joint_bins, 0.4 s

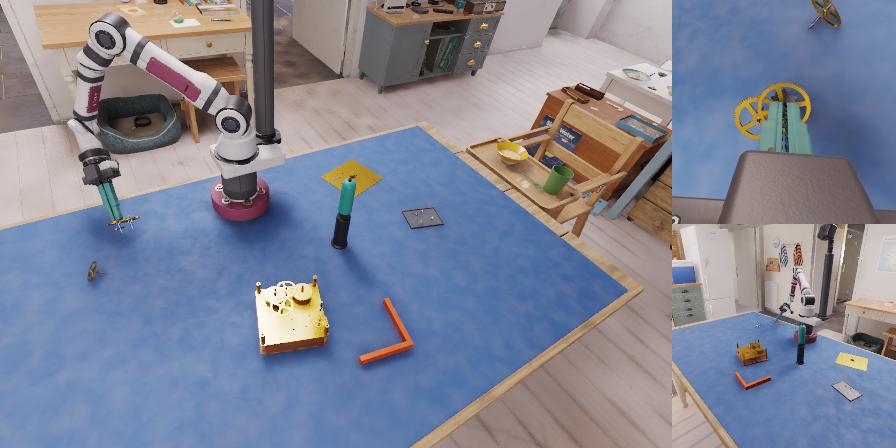R joints 121 50 107 25 75 -148, -17 -332 57, 75 0 -66, -33 -87 -38, 2. Camera 864 -286 812, -57 43 -70, 51 85 11

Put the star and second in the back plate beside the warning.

104 106 158 131 106 140 0
